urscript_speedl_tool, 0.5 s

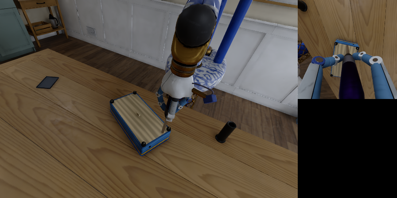R 98 327 303, 0 100 1, -95 0 -32, 24, tips 0 -18 143, 20 11 145, -17 9 145. Base. Camera 577, 6 68 73, 100 -9 0

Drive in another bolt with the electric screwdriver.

speedl(in_tool([-0.019, 0.129, 0.021, 0.00, 0.00, 0.00]), a=5)
rq_move(238)
set_thumb([0.000, 0.000, 0.000])
set_index([0.000, 0.000, 0.000])
set_middle([0.000, 0.000, 0.000])
set_base([0.000, 0.000, 0.000])
